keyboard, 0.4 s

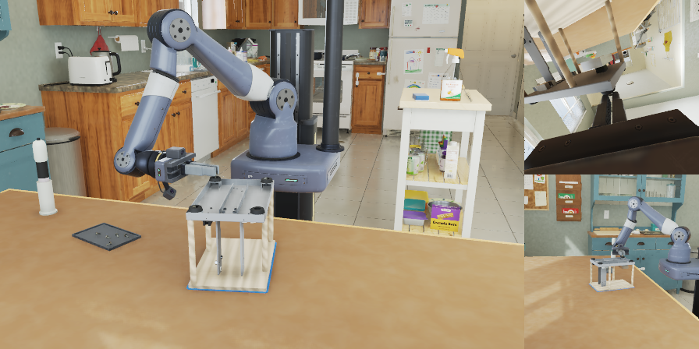R -117 301 1075, 93 0 -38, 38 0 93, 6. Base. Camera 484, 0 28 96, 100 0 0

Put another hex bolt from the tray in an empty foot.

> d1 f2 x6
